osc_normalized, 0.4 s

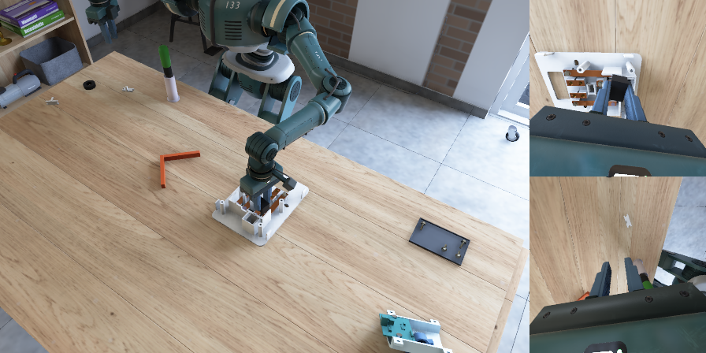R 329 -310 266, -1 1 -100, -97 -26 1, 24. L 523 453 118, 0 0 -100, 98 -22 0, 24. Base. Camera 1104 867 1027, -55 -38 -75, -57 82 0

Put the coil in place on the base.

[0.000, 0.000, 0.000, 0.000, 0.000, 0.000, 0.56, 0.119, -0.109, -0.135, -0.002, 0.011, 0.268, 1.00, 0.000, 0.000, 0.000]
